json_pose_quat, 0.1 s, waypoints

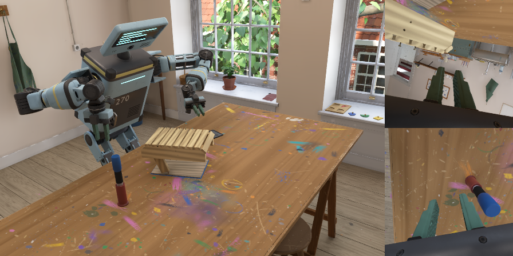R 424 -428 280, 0 0 -100, 91 41 0, 35. L 497 145 206, 80 -51 -31, 52 85 -4, 16. Base. Camera 1550 -1178 868, -59 70 -40, 78 63 -6
{"right": {"position": [0.424, -0.428, 0.280], "rotation": [0.001, -0.543, -0.840, 0.000], "gripper": 0.035}, "left": {"position": [0.497, 0.145, 0.206], "rotation": [0.562, 0.208, 0.781, -0.176], "gripper": 0.016}, "base": [0.000, 0.000, 0.000]}

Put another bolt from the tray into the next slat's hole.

{"right": {"position": [0.423, -0.427, 0.280]}, "left": {"position": [0.496, 0.160, 0.195], "rotation": [0.531, 0.164, 0.820, -0.134]}}
